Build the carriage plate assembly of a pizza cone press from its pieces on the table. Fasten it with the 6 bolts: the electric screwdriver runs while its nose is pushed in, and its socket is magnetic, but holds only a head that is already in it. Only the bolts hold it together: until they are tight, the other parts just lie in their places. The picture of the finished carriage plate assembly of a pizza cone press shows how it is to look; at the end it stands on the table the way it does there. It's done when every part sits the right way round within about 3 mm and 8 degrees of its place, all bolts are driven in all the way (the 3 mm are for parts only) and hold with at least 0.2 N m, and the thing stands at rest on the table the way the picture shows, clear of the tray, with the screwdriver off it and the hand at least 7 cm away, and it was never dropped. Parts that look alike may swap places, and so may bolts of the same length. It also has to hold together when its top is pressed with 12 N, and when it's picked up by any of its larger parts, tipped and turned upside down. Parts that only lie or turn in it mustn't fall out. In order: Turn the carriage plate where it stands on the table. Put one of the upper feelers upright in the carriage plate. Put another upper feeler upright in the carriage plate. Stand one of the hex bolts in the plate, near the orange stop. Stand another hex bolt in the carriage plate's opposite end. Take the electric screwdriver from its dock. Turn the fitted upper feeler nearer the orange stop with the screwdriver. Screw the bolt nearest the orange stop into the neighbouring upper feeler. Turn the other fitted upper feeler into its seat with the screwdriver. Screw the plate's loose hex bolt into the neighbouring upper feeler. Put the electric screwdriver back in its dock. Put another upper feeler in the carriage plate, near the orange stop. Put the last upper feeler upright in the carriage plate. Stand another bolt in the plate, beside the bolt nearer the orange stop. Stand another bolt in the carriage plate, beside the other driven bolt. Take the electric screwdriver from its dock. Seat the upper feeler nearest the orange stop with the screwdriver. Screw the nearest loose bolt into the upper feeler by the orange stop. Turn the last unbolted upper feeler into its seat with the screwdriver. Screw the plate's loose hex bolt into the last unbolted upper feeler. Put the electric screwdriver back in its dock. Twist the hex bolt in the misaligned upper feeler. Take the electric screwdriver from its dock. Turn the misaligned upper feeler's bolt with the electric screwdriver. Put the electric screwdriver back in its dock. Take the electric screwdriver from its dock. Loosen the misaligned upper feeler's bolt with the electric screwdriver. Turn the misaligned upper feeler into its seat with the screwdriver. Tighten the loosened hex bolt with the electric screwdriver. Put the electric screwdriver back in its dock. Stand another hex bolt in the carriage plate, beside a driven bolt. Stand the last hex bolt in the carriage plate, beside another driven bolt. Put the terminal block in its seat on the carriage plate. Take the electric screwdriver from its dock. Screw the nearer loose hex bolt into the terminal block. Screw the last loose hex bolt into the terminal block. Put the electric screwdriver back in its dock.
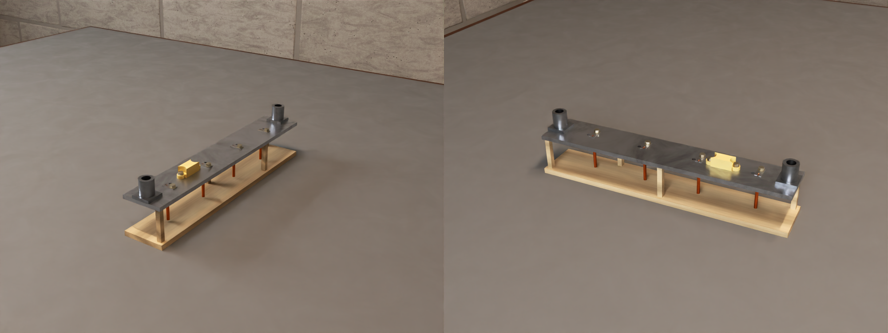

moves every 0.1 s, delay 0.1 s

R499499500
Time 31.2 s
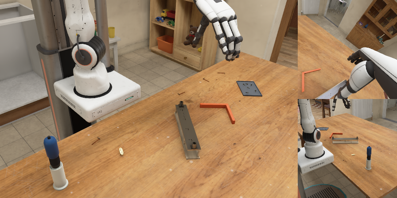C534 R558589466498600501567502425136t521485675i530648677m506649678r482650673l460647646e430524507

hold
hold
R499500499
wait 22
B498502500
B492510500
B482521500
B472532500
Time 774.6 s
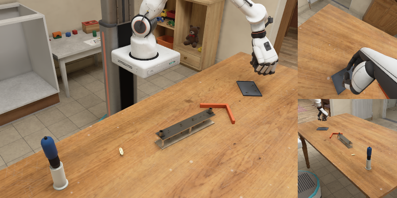C534 R641656550493593537549535420000t524551654i526583656m509562605r486557593l470556584e537537585

R498504504503516505500
R497505504502517505500
R497504504502517505500
R498504505501517505500
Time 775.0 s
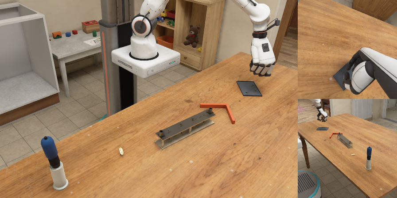C534 R640658551496591542528541413000t524551654i526583656m509562605r486557593l470556584e541538585

R498505505500517504500
R497505505499517504500
R497504505499517504500
R498504505498517504500
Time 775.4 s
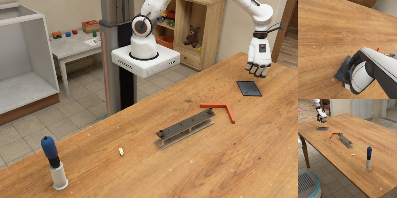C534 R639660554502591542501542409000t524551654i526583656m509562605r486557593l470556584e544541586

R498505504497517504500
R498504504497517504500
R498504506496517504500
R499503505495517503500
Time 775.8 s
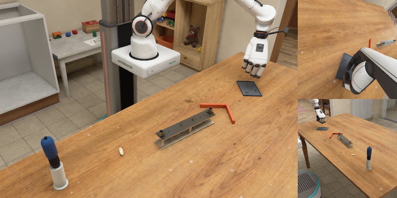C534 R639662556508592538474538411000t524551654i526583656m509562605r486557593l470556584e549543588

R498504505495516503500
R498504505494516503500
R497506506493516502500
R498505505493516501500
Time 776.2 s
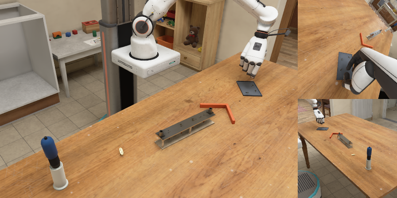C534 R638664558512596527450529419000t524551654i526583656m509562605r486557593l470556584e553547590

R498505505493516502500
R499505505492516501500
R499505505491515501500
R498504505490515500500
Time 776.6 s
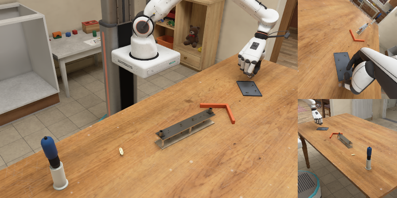C534 R638667560516598509428518433000t524551654i526583656m509562605r486557593l470556584e558551593

R498505505490515500500
R498505505490515500500
R499504505490514499500
R499504505489514498500
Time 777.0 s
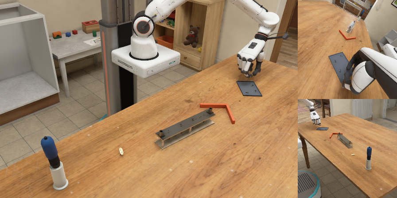C534 R638669561516599493416509447000t524551654i526583656m509562605r486557593l470556584e563557596

R499504505489514498500
R498505504489514498500
R498506504489513497500
R498506504488513497500
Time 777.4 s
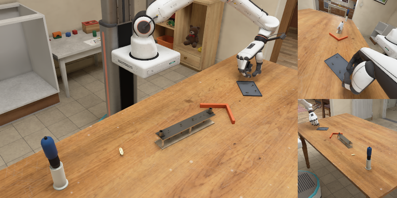C534 R637671563514594470405504468000t524551654i526583656m509562605r486557593l470556584e568564599

R499505504488513497500
R499505504490511496500
R499506503491509496500
R499506502494506498500
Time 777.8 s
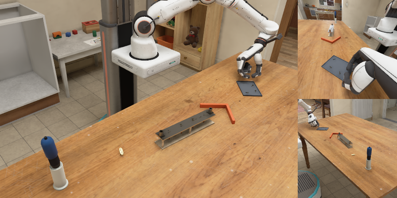C534 R637674564512587452401505485000t524551654i526583656m509562605r486557593l470556584e573571602

R499506501
hold
R499500500
hold
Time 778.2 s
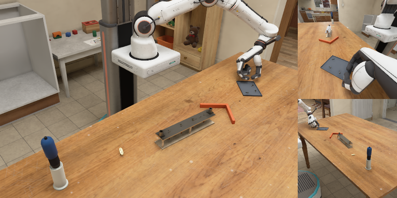C534 R637676564511585448401506489000t524551654i526583656m509562605r486557593l470556584e574575603

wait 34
R499498500
R499495500
R499493495500498500500
R498493487500495499500
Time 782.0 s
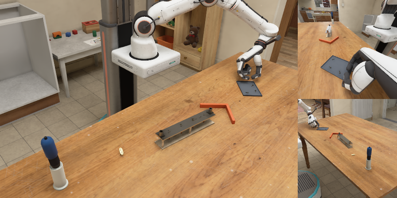C534 R638675564511585449401506489000t524551654i526583656m509562605r486557593l470556584e574574603

R497495478501491498500
R496497472501489497500
R496500472501490497500
R497502478501493498500
